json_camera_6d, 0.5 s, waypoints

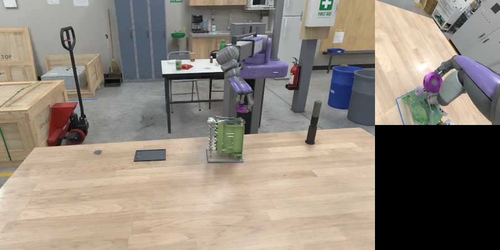R 241 -79 1142, 1 90 43, 56 35 -75, 53, tips 15 13 122, 24 81 123, 6 80 123, -8 29 64, -17 31 56. Base. Camera 659, -1 -91 -42
{"arm": {"position": [0.241, -0.079, 1.142], "rotation": [0.828, -0.251, 0.502, 0.561, 0.353, -0.749], "gripper": 0.053, "thumb": [0.015, 0.013, 0.122], "index": [0.024, 0.081, 0.123], "middle": [0.006, 0.080, 0.123], "ring": [-0.008, 0.029, 0.064], "little": [-0.017, 0.031, 0.056]}, "base": [0.000, 0.000, 0.000]}

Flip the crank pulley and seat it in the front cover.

{"arm": {"position": [0.239, -0.074, 1.143], "rotation": [0.827, -0.248, 0.505, 0.563, 0.354, -0.747], "gripper": 0.038, "thumb": [0.017, 0.035, 0.117], "index": [0.022, 0.068, 0.122], "middle": [0.006, 0.069, 0.121], "ring": [-0.008, 0.029, 0.063], "little": [-0.016, 0.031, 0.058]}, "base": [0.000, 0.000, 0.000]}
